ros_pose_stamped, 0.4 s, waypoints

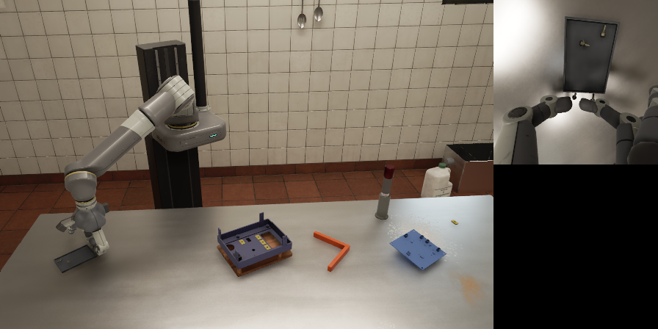R 423 -504 18, -5 -1 -100, -98 -18 5, 10, tips 0 -18 158, 30 125 157, 0 16 160, -30 125 157. Base. Camera 1587 -640 883, -75 47 -47, 54 84 -2
pose: {position: {x: 0.4225, y: -0.5040, z: 0.0184}, orientation: {x: 0.769, y: -0.639, z: -0.016, w: 0.019}}
gripper: {position: 0.0101}
thumb: {thumb_x: 0.0000, thumb_y: -0.0179, thumb_z: 0.1580}
index: {index_x: 0.0303, index_y: 0.1245, index_z: 0.1569}
middle: {middle_x: 0.0000, middle_y: 0.0156, middle_z: 0.1598}
ring: {ring_x: -0.0303, ring_y: 0.1248, ring_z: 0.1568}
base: {forward: 0.0000, left: 0.0000, turn_left: 0.000}

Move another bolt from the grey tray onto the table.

pose: {position: {x: 0.4231, y: -0.5036, z: 0.0046}, orientation: {x: 0.769, y: -0.639, z: -0.015, w: 0.019}}
gripper: {position: 0.0103}
thumb: {thumb_x: 0.0000, thumb_y: -0.0175, thumb_z: 0.1578}
index: {index_x: 0.0303, index_y: 0.1251, index_z: 0.1574}
middle: {middle_x: 0.0000, middle_y: 0.0157, middle_z: 0.1598}
ring: {ring_x: -0.0303, ring_y: 0.1249, ring_z: 0.1567}
